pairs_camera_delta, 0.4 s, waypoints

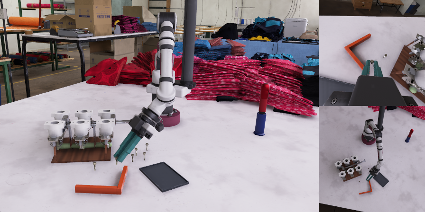R -126 160 929, -60 79 -8, -63 -41 66, 11. Camera 495, 3 -95 -30

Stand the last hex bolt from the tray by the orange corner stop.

position x=-27 y=+22 z=+6 rotation rx=-13.8 ry=+13.4 rz=+4.8 grip=-11
